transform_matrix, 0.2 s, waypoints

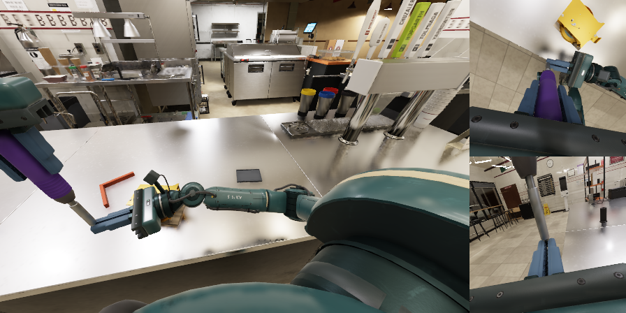R 420 100 188, 18 98 0, 98 -18 0, 4. L 421 105 362, 0 1 -100, -17 -99 -1, 30. Base. Head -34 38. Camera 101 -48 525, 65 -44 -62, -56 -83 0
right matrix: 0.000 0.984 0.178 0.420 -0.003 -0.178 0.984 0.100 1.000 -0.001 0.003 0.188; gripper: 0.004
left matrix: 0.985 -0.172 -0.003 0.421 -0.172 -0.985 0.006 0.105 -0.004 -0.006 -1.000 0.362; gripper: 0.030
base: 0.000 0.000 0.000
head: -0.594 0.663

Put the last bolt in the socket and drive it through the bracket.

right matrix: 0.009 0.984 0.178 0.420 -0.003 -0.178 0.984 0.101 1.000 -0.010 0.001 0.187; gripper: 0.006
left matrix: 0.986 -0.166 -0.005 0.420 -0.166 -0.986 0.003 0.108 -0.005 -0.002 -1.000 0.366; gripper: 0.015
head: -0.591 0.663
